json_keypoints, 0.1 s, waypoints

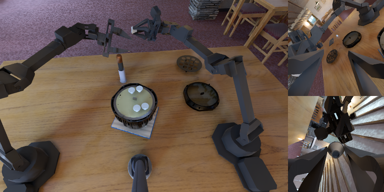R 526 -28 342, -15 98 11, -46 -17 87, 31. L 449 4 316, -8 -94 -32, -65 29 -70, 46. Head -6 54. Camera -87 -8 659, 59 -6 -81, -10 -99 0
{"right": {"points": [544.4, -145.9, 328.3, 538.2, -23.7, 319.6, 514.6, -32.3, 363.9]}, "left": {"points": [458.5, 117.3, 354.3, 427.7, 13.7, 292.8, 470.6, -5.6, 339.0]}, "head": [-0.104, 0.942]}

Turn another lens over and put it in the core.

{"right": {"points": [544.5, -145.2, 330.0, 537.9, -23.1, 322.0, 515.2, -31.5, 364.8]}, "left": {"points": [473.8, 140.1, 353.1, 451.1, 26.7, 307.1, 503.2, 19.4, 347.0]}, "head": [-0.092, 0.942]}
